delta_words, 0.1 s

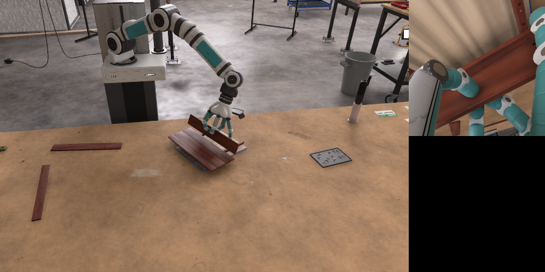R 31 786 1183, -37 88 -29, -65 -47 -60, 5, tips 0 -10 132, 89 -29 145, 7 9 133, -7 8 133, -89 -29 145. Base. Camera 864, 0 56 83, 100 0 0

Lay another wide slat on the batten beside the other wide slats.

R down 9 tipnear 2 cw 3 close 5t500504497i500499500m496496496r504498498l500500500
